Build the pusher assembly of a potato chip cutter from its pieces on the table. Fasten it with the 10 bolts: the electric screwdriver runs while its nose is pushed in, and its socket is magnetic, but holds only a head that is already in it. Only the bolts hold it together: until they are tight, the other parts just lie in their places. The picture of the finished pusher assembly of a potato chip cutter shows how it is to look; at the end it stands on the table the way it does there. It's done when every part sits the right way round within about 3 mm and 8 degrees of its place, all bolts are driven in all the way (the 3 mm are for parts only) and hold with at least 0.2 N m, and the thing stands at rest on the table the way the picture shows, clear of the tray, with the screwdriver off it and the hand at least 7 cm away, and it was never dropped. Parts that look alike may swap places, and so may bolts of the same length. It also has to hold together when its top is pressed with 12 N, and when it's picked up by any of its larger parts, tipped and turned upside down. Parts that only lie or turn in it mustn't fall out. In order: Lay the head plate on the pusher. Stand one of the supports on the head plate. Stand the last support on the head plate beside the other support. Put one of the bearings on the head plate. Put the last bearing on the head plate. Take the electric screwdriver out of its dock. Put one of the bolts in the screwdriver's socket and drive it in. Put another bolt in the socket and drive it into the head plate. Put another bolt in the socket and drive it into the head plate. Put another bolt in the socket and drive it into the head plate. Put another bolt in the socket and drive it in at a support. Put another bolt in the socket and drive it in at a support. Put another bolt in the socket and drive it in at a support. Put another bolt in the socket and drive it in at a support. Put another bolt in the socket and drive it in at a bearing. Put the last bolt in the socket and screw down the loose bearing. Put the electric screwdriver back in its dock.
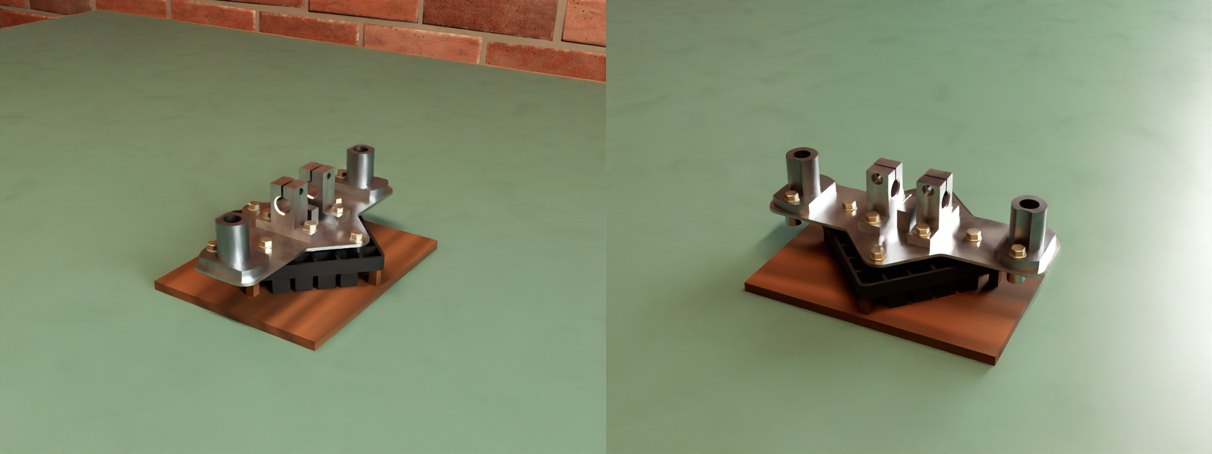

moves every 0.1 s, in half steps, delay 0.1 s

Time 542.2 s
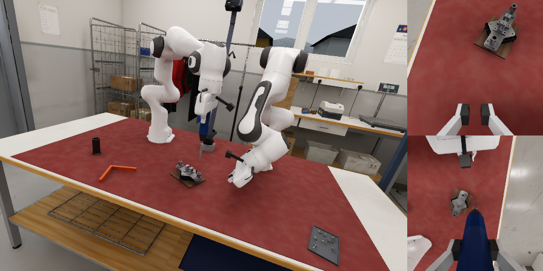C520 R511557445500600500468500405034e455491549 L547619440440579516524499597015e596486501

L596504466493498477500
L589506455494498479500
L581510443494500481500
L581514441497500482500
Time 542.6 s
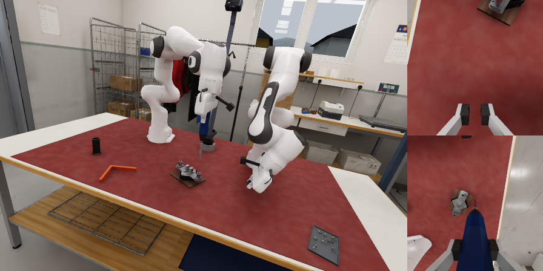C520 R511557445500600500468500405034e455491550 L569620431455589511523499597015e600485501

L584516446497500484500
L591516455495500485500
L596518464495498485500
L598518463495498483500
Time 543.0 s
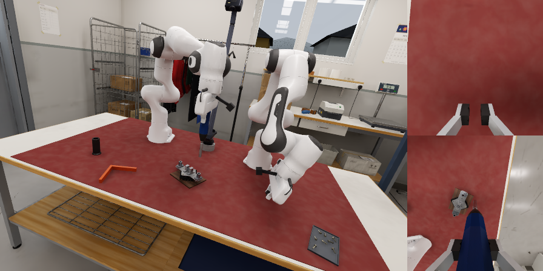C520 R511557445500600500468500405034e455491550 L588623421466593509523499597015e601488495

L598514457495498483500
L593512448495500483500
L591516442495500483500
L591518440495500483500
